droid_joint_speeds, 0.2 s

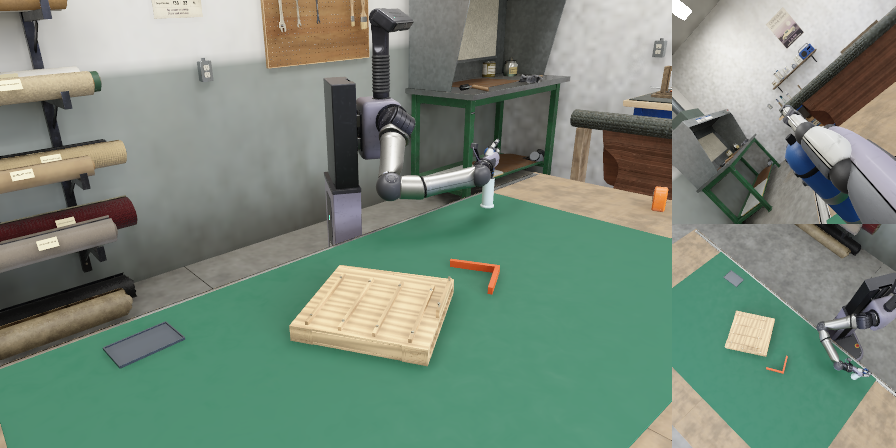R joints 143 130 32 119 -30 -54 5, 362 -206 192, -9 99 8, 100 9 3, 0, tips 55 80 67, 19 54 81, 5 50 79, -10 51 80. Torso joints 686. Base. Camera -382 -1937 654, 11 92 -37, 99 -14 -4

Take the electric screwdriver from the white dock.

[0.00, 0.00, 0.00, 0.00, 0.00, 0.00, 0.00, 1.00, 0.000, 0.000, 0.000, 0.001, -0.007, -0.005, 0.000, 0.000, 0.000, 0.001, -0.008, -0.008, 0.000, 0.000, 0.000, 0.00]
